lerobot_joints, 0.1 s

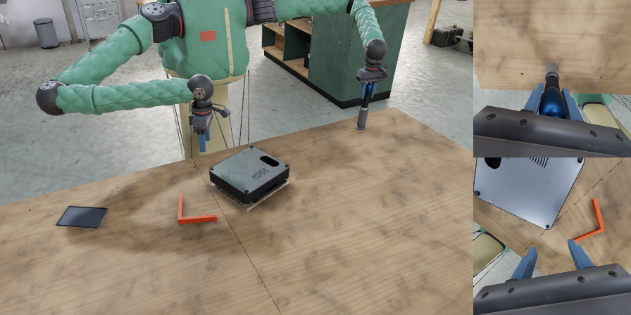R joints 66 57 -72 126 -102 96 7, 611 -231 203, 0 0 -100, 87 -50 0, 60. L joints 110 98 -122 126 -99 82 19, 488 574 169, -1 0 -100, -18 -98 1, 35. Torso joints 702. Camera 1693 -548 913, -76 31 -57, 39 92 -2
{"right_j1.pos": 66.1, "right_j2.pos": 56.5, "right_j3.pos": -71.7, "right_j4.pos": 126.0, "right_j5.pos": -102.0, "right_j6.pos": 95.9, "right_j7.pos": 6.7, "right_grip.pos": 55, "left_j1.pos": 110.0, "left_j2.pos": 98.1, "left_j3.pos": -122.0, "left_j4.pos": 125.8, "left_j5.pos": -99.0, "left_j6.pos": 82.0, "left_j7.pos": 19.0, "left_grip.pos": 31, "t1.pos": 702.2}

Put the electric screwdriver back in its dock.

{"right_j1.pos": 66.1, "right_j2.pos": 56.5, "right_j3.pos": -71.7, "right_j4.pos": 126.0, "right_j5.pos": -102.0, "right_j6.pos": 95.9, "right_j7.pos": 6.7, "right_grip.pos": 55, "left_j1.pos": 110.0, "left_j2.pos": 98.1, "left_j3.pos": -122.0, "left_j4.pos": 126.0, "left_j5.pos": -99.5, "left_j6.pos": 81.8, "left_j7.pos": 19.1, "left_grip.pos": 51, "t1.pos": 702.1}
